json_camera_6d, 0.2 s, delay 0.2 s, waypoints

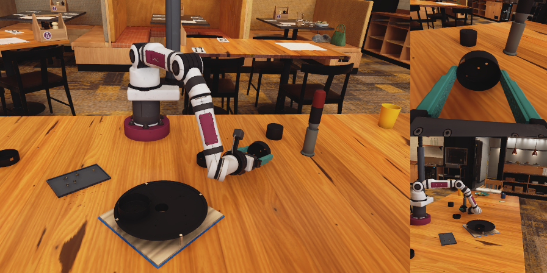R 169 54 1005, 56 -12 82, 81 28 -51, 72. Camera 519, 4 -90 -44
{"arm": {"position": [0.169, 0.054, 1.005], "rotation": [0.174, -0.951, -0.254, 0.810, 0.285, -0.513], "gripper": 0.072}}

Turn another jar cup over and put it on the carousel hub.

{"arm": {"position": [0.170, 0.043, 0.999], "rotation": [0.179, -0.954, -0.241, 0.808, 0.282, -0.517], "gripper": 0.062}}
